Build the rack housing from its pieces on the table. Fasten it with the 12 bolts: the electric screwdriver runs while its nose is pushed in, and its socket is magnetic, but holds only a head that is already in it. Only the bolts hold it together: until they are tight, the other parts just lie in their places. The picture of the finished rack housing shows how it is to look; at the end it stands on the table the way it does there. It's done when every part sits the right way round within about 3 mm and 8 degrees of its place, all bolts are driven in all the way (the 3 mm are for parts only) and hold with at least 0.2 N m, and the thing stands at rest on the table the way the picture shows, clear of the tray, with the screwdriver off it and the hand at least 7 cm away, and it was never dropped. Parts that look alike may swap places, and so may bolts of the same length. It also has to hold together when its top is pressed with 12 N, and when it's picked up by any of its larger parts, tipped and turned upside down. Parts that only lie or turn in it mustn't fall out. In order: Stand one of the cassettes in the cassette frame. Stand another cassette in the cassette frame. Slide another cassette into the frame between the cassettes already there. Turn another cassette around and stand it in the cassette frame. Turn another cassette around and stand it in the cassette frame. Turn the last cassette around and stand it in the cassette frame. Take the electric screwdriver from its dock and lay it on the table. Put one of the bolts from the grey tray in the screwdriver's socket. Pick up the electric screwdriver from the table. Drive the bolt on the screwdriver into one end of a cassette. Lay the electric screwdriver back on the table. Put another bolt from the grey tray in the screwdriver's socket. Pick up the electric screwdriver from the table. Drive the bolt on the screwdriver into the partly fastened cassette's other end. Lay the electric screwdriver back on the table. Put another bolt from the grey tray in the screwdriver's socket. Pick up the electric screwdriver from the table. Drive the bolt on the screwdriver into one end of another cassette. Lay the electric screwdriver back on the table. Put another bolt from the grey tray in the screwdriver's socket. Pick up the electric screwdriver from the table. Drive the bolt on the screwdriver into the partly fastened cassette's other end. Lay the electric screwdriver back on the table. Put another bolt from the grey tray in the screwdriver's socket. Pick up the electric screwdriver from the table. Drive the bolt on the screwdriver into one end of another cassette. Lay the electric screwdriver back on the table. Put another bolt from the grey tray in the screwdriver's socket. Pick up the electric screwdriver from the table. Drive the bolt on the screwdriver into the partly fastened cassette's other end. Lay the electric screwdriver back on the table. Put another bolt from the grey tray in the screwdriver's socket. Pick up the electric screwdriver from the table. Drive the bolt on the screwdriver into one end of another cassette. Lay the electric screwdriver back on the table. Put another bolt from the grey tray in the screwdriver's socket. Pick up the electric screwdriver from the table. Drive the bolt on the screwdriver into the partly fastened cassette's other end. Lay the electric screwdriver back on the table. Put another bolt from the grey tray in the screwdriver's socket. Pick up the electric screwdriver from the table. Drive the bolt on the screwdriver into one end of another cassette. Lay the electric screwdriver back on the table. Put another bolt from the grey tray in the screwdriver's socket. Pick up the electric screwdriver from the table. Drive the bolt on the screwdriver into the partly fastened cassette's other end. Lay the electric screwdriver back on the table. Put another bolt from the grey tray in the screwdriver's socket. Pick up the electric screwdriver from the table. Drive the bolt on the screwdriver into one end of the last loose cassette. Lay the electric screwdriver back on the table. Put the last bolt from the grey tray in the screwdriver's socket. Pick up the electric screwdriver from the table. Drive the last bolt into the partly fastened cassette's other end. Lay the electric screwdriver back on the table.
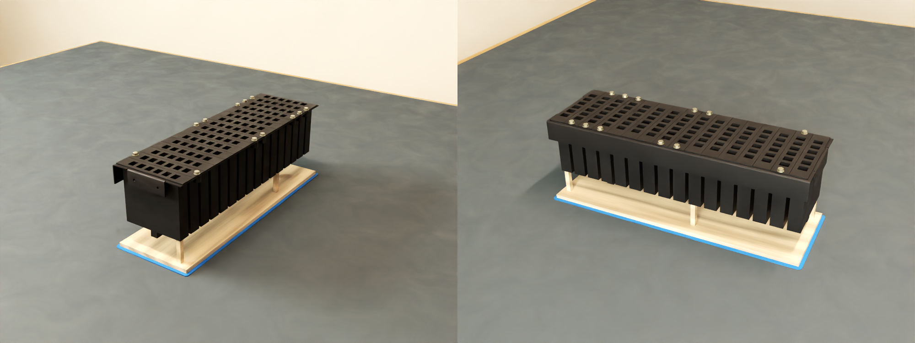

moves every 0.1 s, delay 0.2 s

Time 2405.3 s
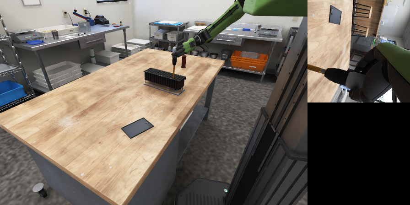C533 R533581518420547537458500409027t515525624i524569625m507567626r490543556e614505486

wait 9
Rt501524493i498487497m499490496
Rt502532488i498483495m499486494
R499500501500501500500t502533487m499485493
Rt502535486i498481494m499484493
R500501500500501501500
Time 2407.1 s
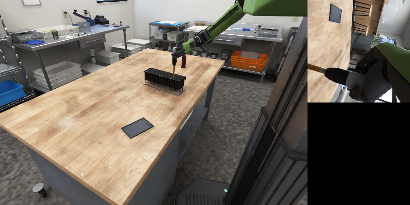C533 R533582519420546538457500410026t515526624i524568625m506566625r490543556e614506485

R500504500500502500500t504534486
hold
hold
R501502501
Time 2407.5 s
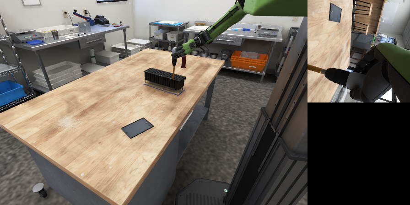C533 R533583518421546539456500410026t514526624i524568625m506566625r490543556e614507485

R501502501500501499500
hold
R501503501
hold
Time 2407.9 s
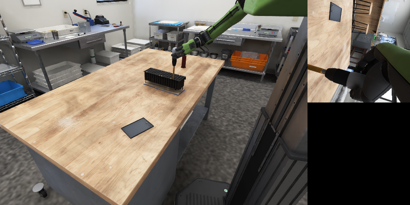C533 R533583518421546540455500411026t514526624i524568625m505566625r490543556e614507485

R501503501500501500500
hold
hold
Ri497481494
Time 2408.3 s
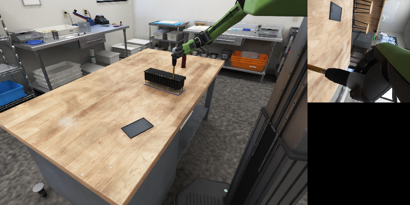C533 R533583518421546540454500411026t514526624i524568625m505566625r490543556e614507484

R500503501500501499500
R500503500
R501503500t505534487
R502503500
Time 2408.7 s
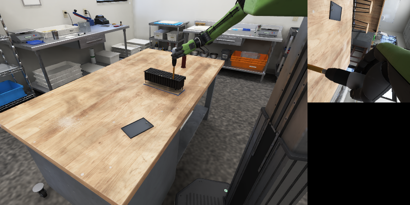C533 R532583519421546541454500411026t514526624i523568625m505566625r490543556e614508484

R501503500
Rt506534486
R501503501500501500500
hold
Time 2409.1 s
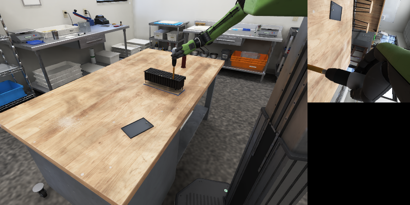C533 R532584518421546541454500411026t513526624i522568625m505566625r490543556e614508484

R502503501500501499500
hold
R501504500
hold
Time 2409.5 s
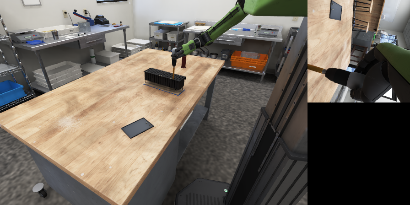C533 R532584518422546541453500412026t513526624i522568625m505566625r490543556e614508484

hold
R501503501
R501503501499501499500
hold
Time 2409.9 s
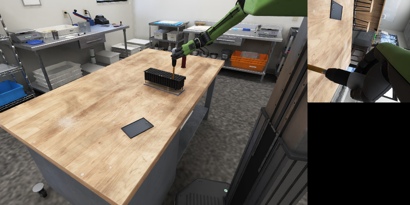C533 R532584518422546542453500412026t513526624i522568625m505566625r490543556e614508484

R501503501500501500500
hold
hold
Rt509535486m500486495
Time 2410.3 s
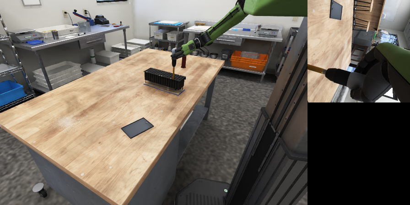C533 R532584518422546542452500412026t513526624i522568625m505566625r490543556e614509484

Rt508536486
hold
Rm500485494
hold
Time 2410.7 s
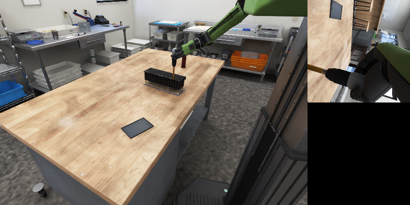C533 R532584518422546542452500412026t513526624i522567625m505565625r490543556e614509484

hold
hold
hold
hold
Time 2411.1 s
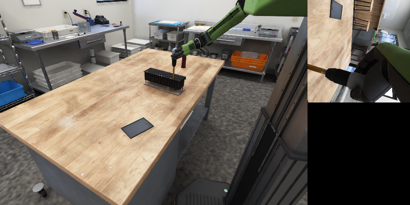C533 R532584518422546542452500412026t513526624i522567625m505565625r490543556e614509484

R502501500500500499500
R502499500500499499500
R502498501500498499500
R501498501t508535486
R501497501499498500500
R501496500t507535486
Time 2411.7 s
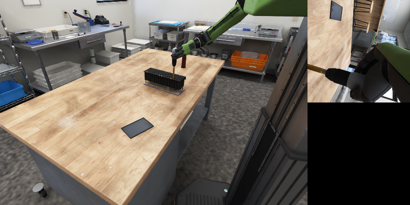C533 R532584518421546541454500411026t514526624i522568625m505565625r490543556e614507484

R501496500500498500500
R500494499500498500500t505535486
R499493499500497500500
R500493498500497500500
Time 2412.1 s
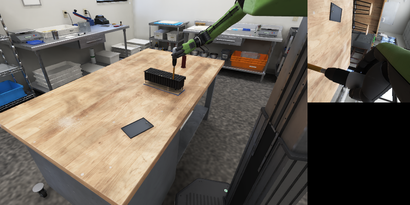C533 R533583519421547539456500410026t516526624i523568625m506565625r490543556e614506485

R500493499499497500500t502535486i499480494m500486494
R500493501499497500500
R501492501500496500500
R501491499500495500500
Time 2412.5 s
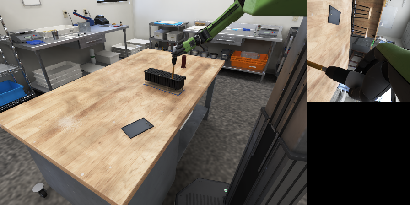C533 R533580519419547535460500408025t517526624i523568625m506565625r490543556e613504486

R500493499
hold
Rt502535486
hold
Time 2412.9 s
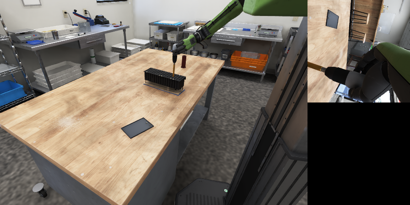C533 R533577519417547530465499406025t517526624i524568625m506565625r490543556e612501488

Rt501535486
hold
hold
hold
hold
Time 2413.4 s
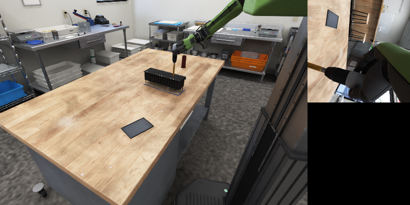C533 R533577519417547531465499406025t516526624i524568625m506565625r490543556e612501488

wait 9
Rt501535486
hold
hold
hold
hold
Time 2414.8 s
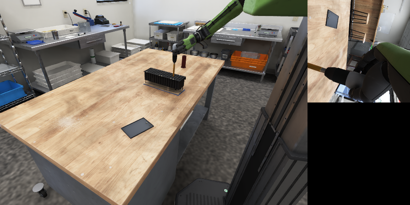C533 R533577519417547531465499406025t516526624i524568625m506565625r490543556e612501488

hold
hold
Rm499486495
hold
hold
Rt502534486m500485493
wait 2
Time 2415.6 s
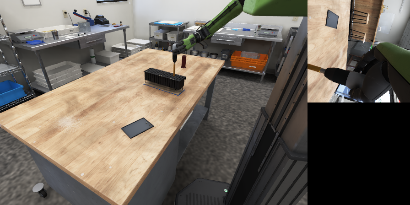C533 R533577519417547531465499406025t515526624i524568625m506566626r490543556e612501488

Rm499486494
hold
hold
hold
hold
Rt503534486
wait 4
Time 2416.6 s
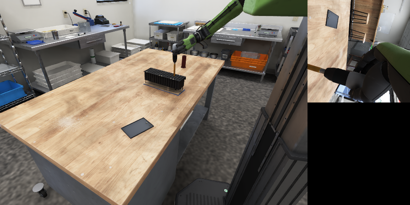C533 R533577519417547531465499406025t515526624i525568625m507566626r490543556e612501488

R500499499t503533487
R501495499499498500500t502530490i497483495m498488495
R503489499496496500500t502527491i497485495m499489496
R506491499489499497500t502525492i497486496m499490496
R510497497483504493500t502523492m500491496
R511503497480507490500t502523493i498487496
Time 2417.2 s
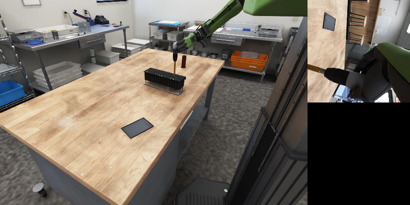C533 R533574518416549526468495405026t515526624i524568625m507566626r490543556e612500489

R509506498480510489500t502522493
R506509500482512488500t501521494m499492497
R504509502483514488500i499488497
R503509503484515488500
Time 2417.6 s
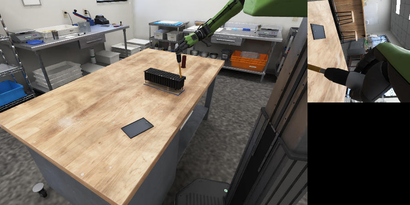C533 R538577517428566518455474415026t515526624i523568625m507566626r490543556e611499489

R501509504485516488500t502521494
R501508505485517488500
R500508505485517489500
R500508505486518490500
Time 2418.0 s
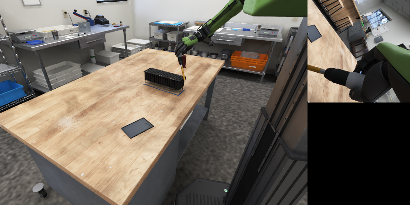C533 R540582519445582515432466435026t515525624i524568625m506566626r490543556e612499489

R501507505486518491500
R500506507486519492500
R498505509487520493500
R494504514490522494500
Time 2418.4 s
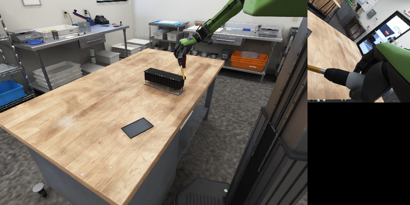C533 R540586521461592508413466464026t515525624i524568625m506566626r490543556e612499489

R491502520492523495500
R493505518494522498500
R498513511496519500500
R502516504497514501500
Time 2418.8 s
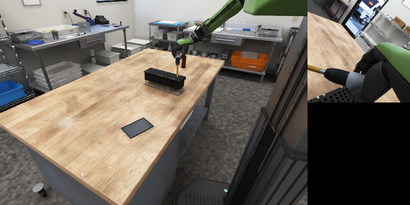C533 R538587528470595505405470499026t515525624i524568625m506566626r490543556e611499489

R502513501498510501500
R501508500499506501500
hold
hold
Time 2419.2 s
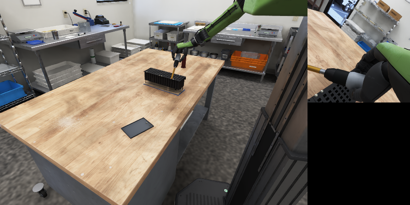C533 R539593530470595507407470519026t515525624i524568625m506566626r490543556e613506486

hold
Rt503521494
B500500502
R496498497 B500500510
R489496493500498500500 B500500523
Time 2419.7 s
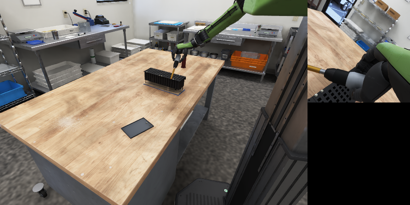C533 R539594530470595507407469520026t515525624i524568625m506566626r490543556e613507485

R480493487501497501500 B500500537
R476491482502496501500 B500500550
R477490480502496502500 B500500559
R482491481501497502500 B500500567
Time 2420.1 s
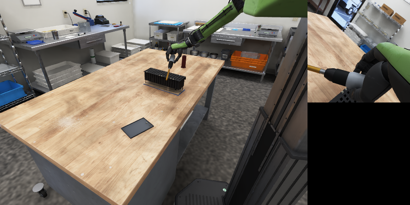C533 R525593523469595505406469511026t515525624i524568625m506566626r490543556e605507487

R488492484501498502500 B500500572
R492494487501498502500 B500500575
R495496491 B500500575
R498498496 B500500573
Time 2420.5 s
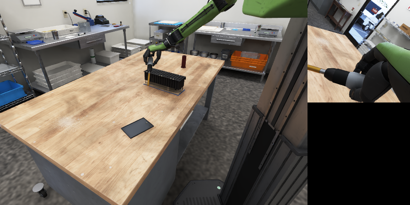C533 R489589499466594499407466488026t515525624i524568625m506566626r490543556e581506488

R500499500 B500500568
R503501505 B500500560
R505503511500501499500 B500500550
R507505518499503498500 B500500538
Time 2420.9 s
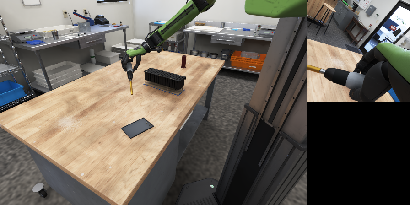C533 R463589471466594492412466467026t515525624i524568625m506566626r490543556e556506482

R508506522499504498500 B500500525
R509508526499504497500 B500500511
R510507528499504498500
R509506525500503498500
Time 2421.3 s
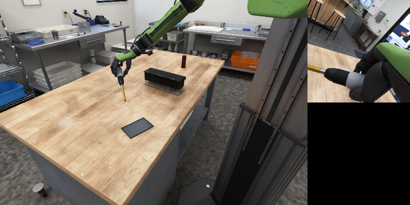C533 R453591462469594489415467459026t515525624i524568625m506566626r490543556e543506477

R507503515500502499500
R503501506
R501499502
hold
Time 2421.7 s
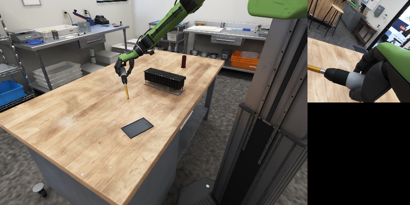C533 R457594471472595489412470463026t515525624i524568625m506566626r490543556e543507477

hold
R500499499
hold
hold
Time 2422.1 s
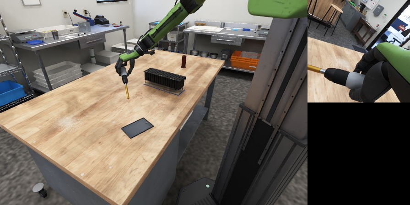C533 R457594472471595489412469463026t515525624i524568625m506566626r490543556e544507477

hold
hold
R501499500
hold
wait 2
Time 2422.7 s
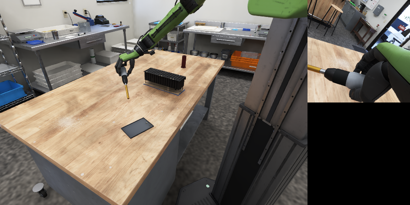C533 R457594472471595489412469463026t515525624i524568625m506566626r490543556e544507477

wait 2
R500503500
R500510500t503521494e500512500
R500519499e500520500
R499525500e499526500
R499527500e499529500
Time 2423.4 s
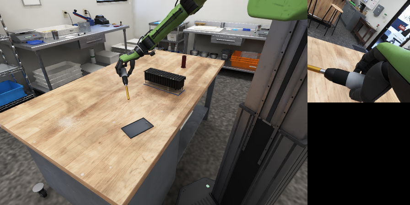C533 R458596472471595489412469463026t515525624i524568625m506566626r490543556e544509477

R499527500e498528501
R500524500e498525502
R499518500e497519503
R499510500
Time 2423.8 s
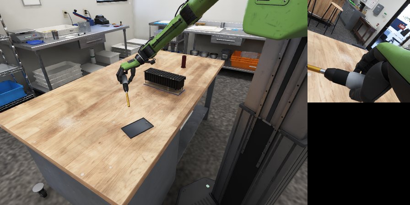C533 R457607472470595490412469464026t515525624i524568625m506566626r490543556e544521476

hold
hold
hold
hold
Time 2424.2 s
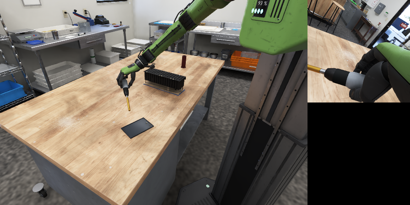C533 R457613472471595489412469463026t515525624i524568625m506566626r490543556e543526477

hold
hold
hold
hold
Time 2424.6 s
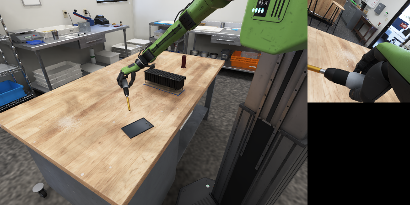C533 R457613472471595489412469463026t515525624i524568625m506566626r490543556e544526477

R500503501498504499500
R500507502496509498500
R501512503493514497500
R502517504491517497500
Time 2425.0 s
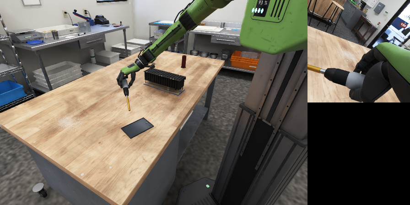C533 R457613472471595489411469466026t515525624i524568625m506566626r490543556e544526477

R502519503490519497500
R502519501490519496500
R502519498490519496500
R502520497490519496500
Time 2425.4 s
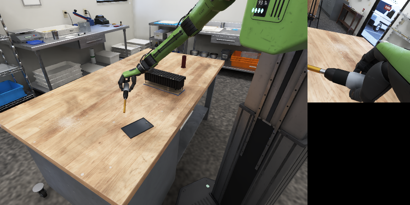C533 R458620473472595484405471492026t515525624i524568625m506566626r490543556e546533473

R502521496489519496500
R503521495489519497500
R503519494490516497500
R503516494492514497500
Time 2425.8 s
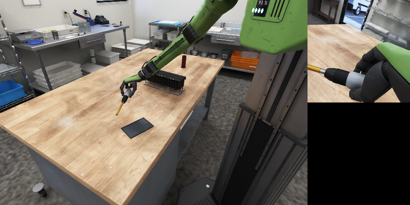C533 R459629472472593477405478524026t515525624i524568625m506566626r490543556e548541468

R503514495494510498500
R503514496496507499500
R502513498498504500500
R500512499
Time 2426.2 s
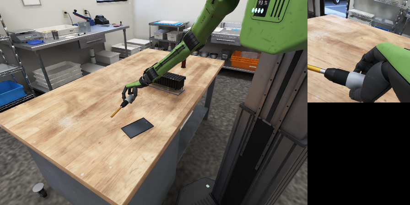C533 R460637470470591471412486545026t515525624i524568625m506566626r490543556e549548462

R500512499500501501500
R500511499
R500510499501500501500
R500508499
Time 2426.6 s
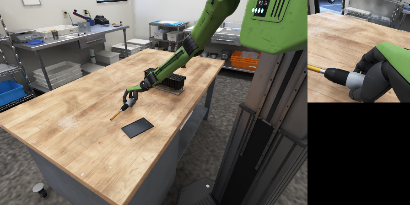C533 R460642469469590471414486549026t515525624i524568625m506566626r490543556e547552457

R500506499
R500503500
hold
R500500500
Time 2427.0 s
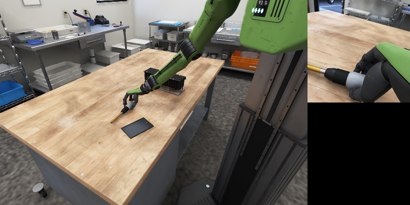C533 R460647469468590472414485549026t515525624i524568625m506566626r490543556e544555453

hold
Rt503520494
hold
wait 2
Rt501510498i499494499m500496499
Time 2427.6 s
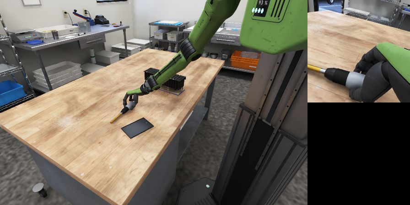C533 R460647469468590472414484549026t515525624i524568626m506566626r490543556e544556452

Rt499500500i500499500m500499500
Rt500498500i500501500m500501500
Rt500497500i500502500m500503500
Rt500496500i500504500m500504500
R500500500500500500500
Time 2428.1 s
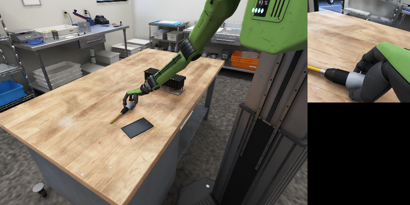C533 R460647469468590472414484549029t515524624i524569626m506567626r490543556e544556452

Rm500502499
Rt500497500
R500500500t500494500i500503499m500505499r500499503
R500499500t500493500r500498506
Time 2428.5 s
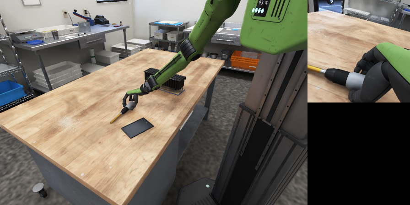C533 R460647469468590472414484549035t515522624i524573626m506571626r490543556e544556452

R500498500t500490500i500505500m500507500r500498506
R500497501m500504500r500499506
R500495501t500497500i500504500m500504500
R500492500499499500500t500501500r500500503
